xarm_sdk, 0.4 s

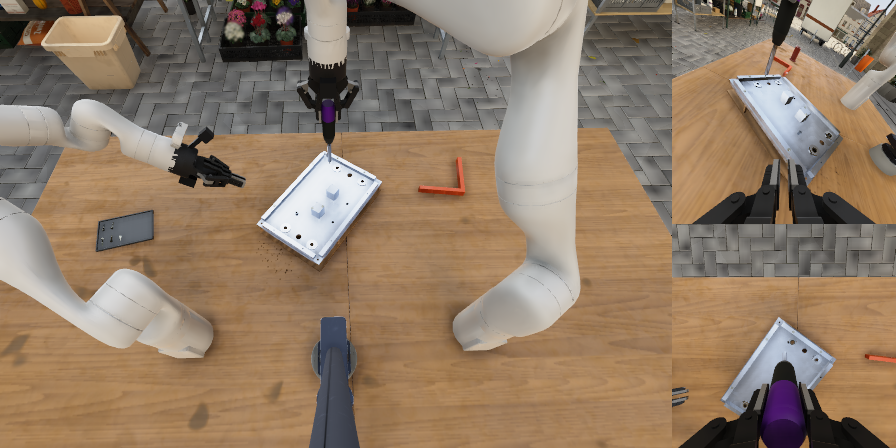R 503 1 271, 0 1 -100, 0 -100 -1, 31. L 415 241 139, -7 -84 -54, -89 -19 41, 8. Camera -94 -2 808, 49 -1 -87, -2 -100 0
right.set_servo_cartesian([503.2, 1.2, 271.1, -179.5, -0.1, 0.0])
right.set_gripper_position(308)
left.set_servo_cartesian([415.2, 240.8, 138.7, 143.2, -47.3, -49.0])
left.set_gripper_position(80)

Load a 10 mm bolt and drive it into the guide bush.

right.set_servo_cartesian([516.8, -10.5, 237.8, -179.5, -0.6, 0.1])
right.set_gripper_position(5)
left.set_servo_cartesian([386.6, 330.7, 120.5, 145.8, -24.6, -36.3])
left.set_gripper_position(84)
